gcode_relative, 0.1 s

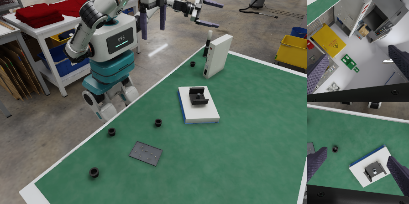R 372 10 469, 0 0 -100, 0 100 0, 128. L 498 502 438, 88 45 -17, -28 76 59, 128. Base. Camera 916 -694 840, -45 58 -68, 79 61 0

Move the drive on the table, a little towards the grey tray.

T2 G91 G1 X12.1 Y-14.8 Z-1.5 A4.8 B-1.9 C-3.7 S128.0
